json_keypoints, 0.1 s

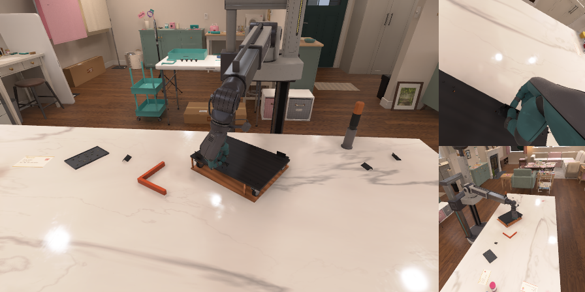R 760 -164 86, -36 24 -90, 62 -66 -42, 0, tips 17 40 104, 20 52 103, 7 33 76, -8 29 69, -17 31 61. Base. Camera 1442 -110 573, -85 -8 -52, -8 100 -1
{"arm": {"points": [802.7, -193.2, 194.0, 753.3, -157.7, 90.0, 765.7, -170.9, 81.5], "thumb": [17.4, 39.6, 103.7], "index": [19.8, 52.0, 102.6], "middle": [7.1, 33.2, 76.2], "ring": [-8.1, 29.2, 69.1], "little": [-16.6, 30.5, 61.4]}, "base": [0.0, 0.0, 0.000]}

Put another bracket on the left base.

{"arm": {"points": [804.5, -190.0, 181.7, 754.9, -154.7, 77.8, 767.5, -167.7, 69.3], "thumb": [17.4, 40.6, 102.7], "index": [19.9, 49.9, 101.5], "middle": [6.6, 34.0, 78.8], "ring": [-8.1, 30.2, 71.0], "little": [-16.7, 31.5, 64.4]}, "base": [0.0, -0.1, 0.000]}
